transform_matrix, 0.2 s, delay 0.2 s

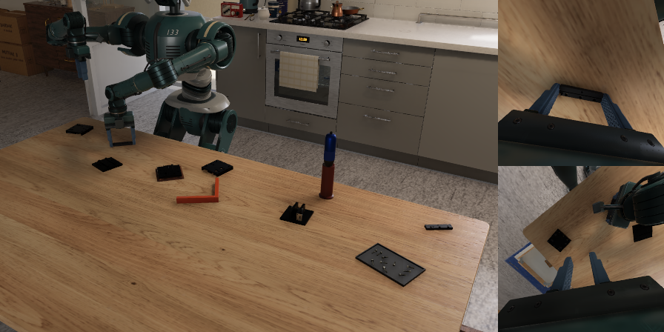R 331 -229 1023, 0 1 -100, 34 94 1, 32. L 321 -69 773, -1 0 -100, -71 70 1, 77. Base. Camera 1560 1286 1551, -76 -47 -45, -52 85 0
right matrix: -0.940 0.342 0.000 0.331 0.342 0.940 0.007 -0.229 0.002 0.007 -1.000 1.023; gripper: 0.032
left matrix: -0.705 -0.710 -0.012 0.321 -0.710 0.705 0.002 -0.069 0.007 0.010 -1.000 0.773; gripper: 0.077
base: 0.000 0.000 0.000

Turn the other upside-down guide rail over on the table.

left matrix: -0.704 -0.710 -0.013 0.321 -0.710 0.704 0.003 -0.069 0.007 0.011 -1.000 0.773; gripper: 0.091
